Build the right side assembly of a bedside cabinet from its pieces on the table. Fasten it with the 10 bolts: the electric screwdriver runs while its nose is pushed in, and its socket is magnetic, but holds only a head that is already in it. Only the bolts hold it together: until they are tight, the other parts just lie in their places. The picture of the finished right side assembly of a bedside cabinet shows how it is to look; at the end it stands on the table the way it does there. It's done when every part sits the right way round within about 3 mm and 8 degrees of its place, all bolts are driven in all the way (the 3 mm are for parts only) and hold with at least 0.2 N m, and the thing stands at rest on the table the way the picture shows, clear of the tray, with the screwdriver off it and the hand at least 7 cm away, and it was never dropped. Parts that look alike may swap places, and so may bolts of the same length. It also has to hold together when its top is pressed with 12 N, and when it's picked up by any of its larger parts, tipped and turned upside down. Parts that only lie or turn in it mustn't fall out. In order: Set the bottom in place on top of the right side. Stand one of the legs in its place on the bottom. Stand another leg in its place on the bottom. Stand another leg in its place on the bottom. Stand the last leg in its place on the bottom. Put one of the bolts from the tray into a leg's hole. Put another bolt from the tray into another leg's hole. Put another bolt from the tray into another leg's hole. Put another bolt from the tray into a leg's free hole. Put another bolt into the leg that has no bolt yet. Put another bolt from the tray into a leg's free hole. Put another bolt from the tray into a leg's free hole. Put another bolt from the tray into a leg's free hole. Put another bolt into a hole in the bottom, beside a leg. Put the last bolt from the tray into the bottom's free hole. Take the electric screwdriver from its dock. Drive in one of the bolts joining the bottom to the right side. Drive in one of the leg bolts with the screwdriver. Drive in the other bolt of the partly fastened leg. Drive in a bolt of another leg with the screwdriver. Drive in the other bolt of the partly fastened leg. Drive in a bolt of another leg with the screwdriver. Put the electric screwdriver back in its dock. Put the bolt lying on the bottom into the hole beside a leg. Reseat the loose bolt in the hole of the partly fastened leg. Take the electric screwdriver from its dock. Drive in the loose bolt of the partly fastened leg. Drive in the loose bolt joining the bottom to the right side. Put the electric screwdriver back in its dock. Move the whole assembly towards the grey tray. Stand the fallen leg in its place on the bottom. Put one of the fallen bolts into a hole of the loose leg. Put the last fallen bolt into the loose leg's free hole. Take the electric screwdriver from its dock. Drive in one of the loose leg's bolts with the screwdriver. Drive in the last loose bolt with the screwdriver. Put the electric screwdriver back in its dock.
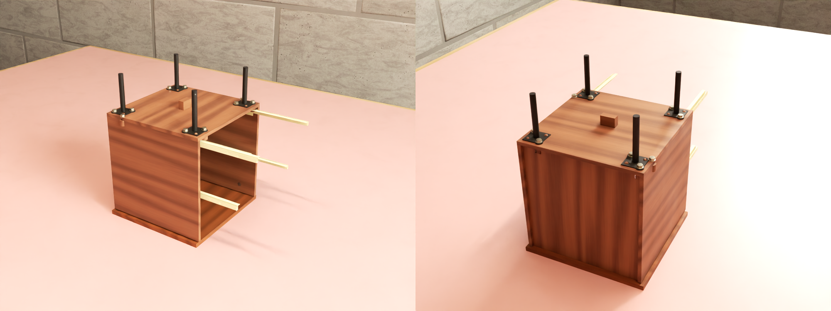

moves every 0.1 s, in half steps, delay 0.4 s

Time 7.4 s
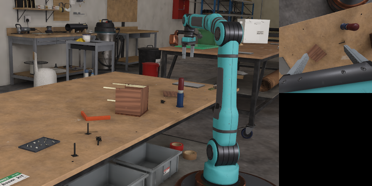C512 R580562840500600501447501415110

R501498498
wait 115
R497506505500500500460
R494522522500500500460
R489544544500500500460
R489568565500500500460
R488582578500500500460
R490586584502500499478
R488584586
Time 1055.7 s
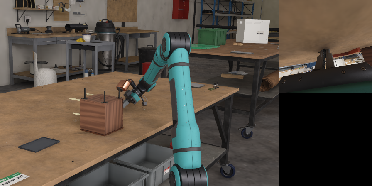C512 R474632767429562467542500409006

R488400426542490472500
R489408412547486475500
R485418407548484477500
R481418406550484478500
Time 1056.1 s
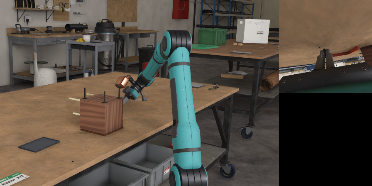C512 R474625767434569471542502409006

R480418404548482477500
R482418403547482475500
R483420401545482473500
R483422399546482471500
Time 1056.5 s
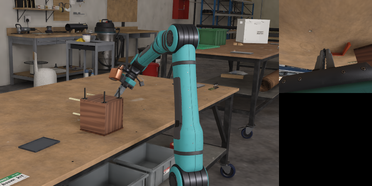C512 R471609753448584487550518415006

R482424397545480469500
R482426395545480467500
R479436392541480468500
R476446388541482466500
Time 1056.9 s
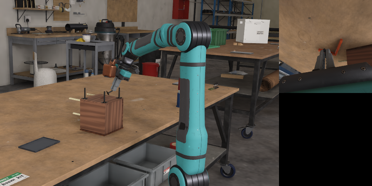C512 R468595737461592507562532429006

R475460386539482467500
R476468388536482465500
R476478388534482466500
R475486386532484464500
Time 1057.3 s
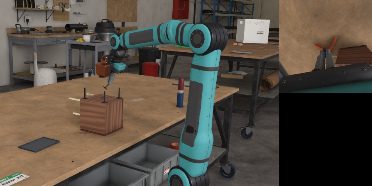C512 R464583719478593529577535446006

R475492385531484462500
R477492384533486460500
R479498385531486461500
R482508387529488461500
